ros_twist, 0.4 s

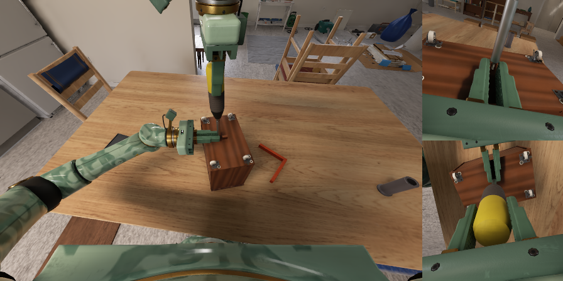R 438 -8 386, 0 1 -100, 99 13 0, 37. L 440 -16 195, 4 -100 -3, -100 -4 0, 10. Base. Head 0 54. Camera 157 0 562, 59 0 -81, 0 -100 0

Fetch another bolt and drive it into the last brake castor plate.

right_twist: {linear: {x: -0.002, y: -0.021, z: 0.060}, angular: {x: 0.13, y: 0.01, z: 0.00}}
right_gripper: {position: 0.000}
left_twist: {linear: {x: 0.000, y: 0.000, z: -0.001}, angular: {x: 0.00, y: 0.00, z: 0.00}}
left_gripper: {position: 0.010}
cmd_vel: {linear: {x: 0.000, y: 0.000}, angular: {z: 0.000}}
head: {pan: 0.00, tilt: 0.00}
